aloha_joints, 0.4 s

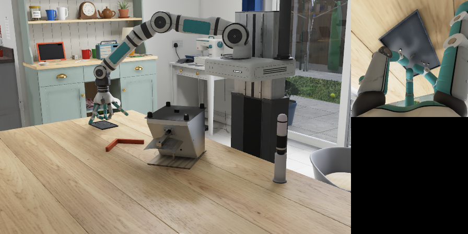R joints 46 73 59 0 48 35, 527 -489 29, 0 0 -100, 16 -99 0, 16, tips 0 -16 132, 112 -36 130, 10 13 133, -9 13 133, -113 -37 129. Torso joints 750. Base. Camera 1396 1487 571, -54 -81 -24, -83 56 -2
[0.810, 1.274, 1.030, 0.000, 0.836, 0.605, 0.10, 0.000, -0.016, 0.132, 0.112, -0.036, 0.130, 0.010, 0.013, 0.133, -0.009, 0.013, 0.133, -0.113, -0.037, 0.129, 0.750, 0.000, 0.000, 0.000]

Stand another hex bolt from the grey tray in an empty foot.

[0.799, 1.323, 0.988, 0.000, 0.829, 0.616, 0.10, 0.000, -0.016, 0.132, 0.113, -0.037, 0.129, 0.010, 0.013, 0.132, -0.009, 0.013, 0.132, -0.113, -0.037, 0.129, 0.750, 0.000, 0.000, 0.000]
